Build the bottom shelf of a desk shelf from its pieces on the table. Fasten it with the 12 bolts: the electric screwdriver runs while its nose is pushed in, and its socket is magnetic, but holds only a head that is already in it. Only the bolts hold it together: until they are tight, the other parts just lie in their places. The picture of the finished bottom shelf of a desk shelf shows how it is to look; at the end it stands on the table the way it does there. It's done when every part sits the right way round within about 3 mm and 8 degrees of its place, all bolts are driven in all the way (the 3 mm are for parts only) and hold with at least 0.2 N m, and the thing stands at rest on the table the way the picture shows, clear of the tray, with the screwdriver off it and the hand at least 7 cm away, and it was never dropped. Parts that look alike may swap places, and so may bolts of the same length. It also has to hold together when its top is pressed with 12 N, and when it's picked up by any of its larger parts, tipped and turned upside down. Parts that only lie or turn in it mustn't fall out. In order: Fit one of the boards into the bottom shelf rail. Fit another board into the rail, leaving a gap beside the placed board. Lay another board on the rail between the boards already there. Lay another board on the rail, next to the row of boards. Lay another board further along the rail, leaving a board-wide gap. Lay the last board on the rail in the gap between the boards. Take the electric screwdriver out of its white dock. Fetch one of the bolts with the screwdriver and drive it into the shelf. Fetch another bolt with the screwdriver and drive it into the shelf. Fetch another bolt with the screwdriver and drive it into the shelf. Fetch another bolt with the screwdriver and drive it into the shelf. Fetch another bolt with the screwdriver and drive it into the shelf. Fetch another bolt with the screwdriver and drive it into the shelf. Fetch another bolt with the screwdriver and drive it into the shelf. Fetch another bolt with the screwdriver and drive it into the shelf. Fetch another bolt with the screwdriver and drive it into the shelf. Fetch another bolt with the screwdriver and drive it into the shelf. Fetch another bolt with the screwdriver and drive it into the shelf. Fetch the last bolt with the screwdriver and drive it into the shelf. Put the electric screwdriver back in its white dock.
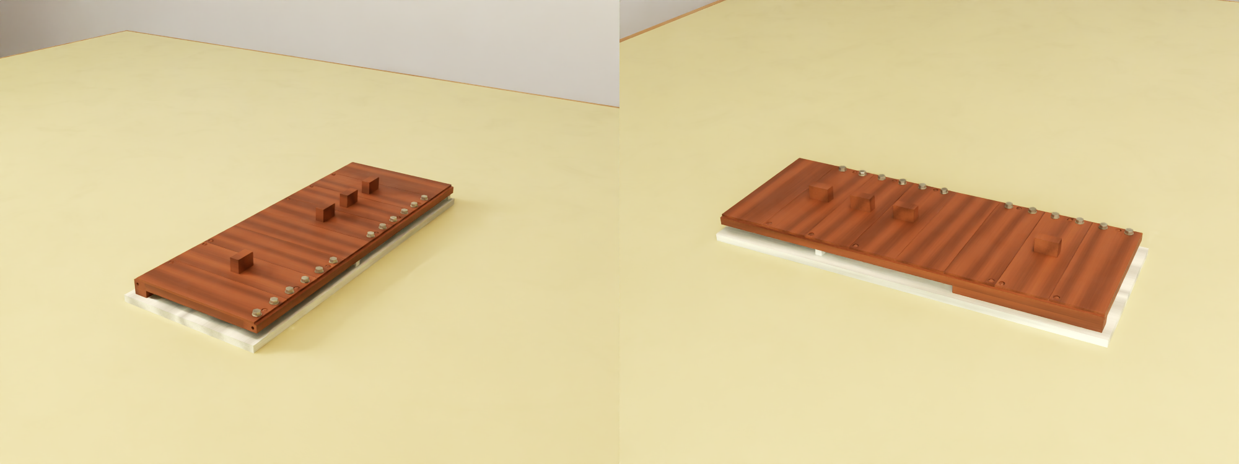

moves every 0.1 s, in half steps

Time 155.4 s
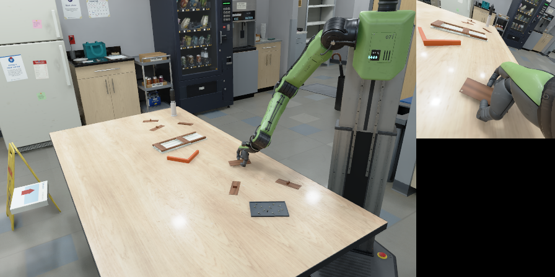C523 R533689614471596501478493597020t517523607i517571607m506545565r490542557e591595626

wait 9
Rt500504499
hold
hold
hold
hold
hold
R500498500
R500486500501498502500
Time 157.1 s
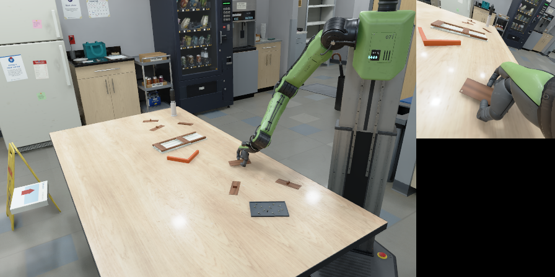C523 R533689614471596501478492597020t517523607i517571608m506545565r490542557e591595626

R502470499502498503500
R502456499503498508500
R503448500503498508500
R500460500504498505500
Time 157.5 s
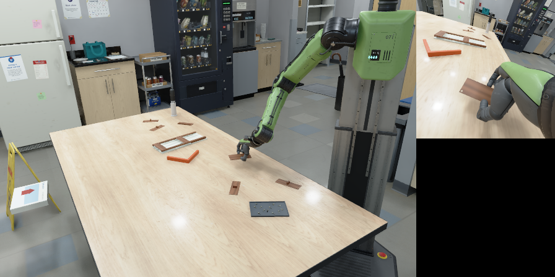C523 R533681614467594502477490597020t517523607i517571608m506545565r490542557e590590631

R500484500
R500496500500500500500
R500500500
hold
R500500500500500500500
